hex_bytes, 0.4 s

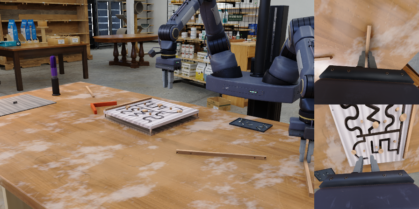R 46 284 1306, -1 100 0, -68 0 74, 21. L 454 415 859, 0 100 0, 93 0 -36, 8. Base. Camera 431, 0 27 96, 100 0 0

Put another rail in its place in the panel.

7C87077B884E7C88B5C3E8C47515C98558127F3FFF800800800
